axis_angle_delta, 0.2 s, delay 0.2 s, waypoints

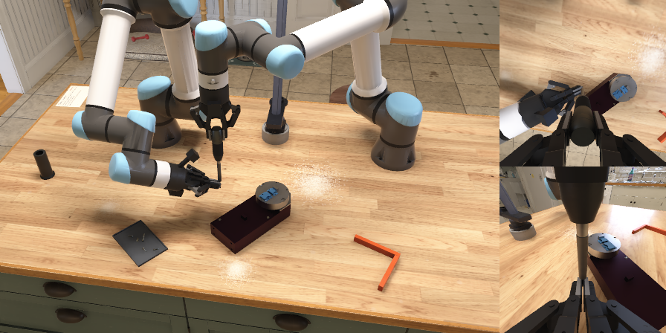R 413 -140 114, -44 76 -48, 87 50 0, 2. L 399 -119 292, 1 0 -100, -20 98 0, 30. Camera 1408 142 1025, -76 -13 -64, -16 99 -1

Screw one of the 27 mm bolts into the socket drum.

right position: 0.0 0.0 -0.1; gripper: 0.0
left position: 0.0 0.0 0.0; rotation: -0.01 0.00 1.00 5.9; gripper: 0.0
